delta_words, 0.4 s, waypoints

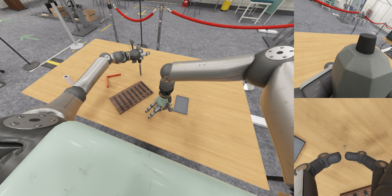R 101 594 313, 0 99 -13, -93 -5 -37, 6, tips 0 -12 129, 23 103 129, 0 11 130, -23 103 129. L 4 418 707, 84 15 51, 53 -32 -78, 0, tips 0 4 140, 23 33 49, 0 18 74, -23 33 49. Base. Head 20 55. Camera 636, 0 82 57, 100 0 0

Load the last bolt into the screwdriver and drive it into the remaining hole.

R left 10 down 21 away 3 ccw 1t500500500i500499500m500500500r500500500 L right 0 tipaway 0t500493498i494455472m506471447r507452471 B500500500
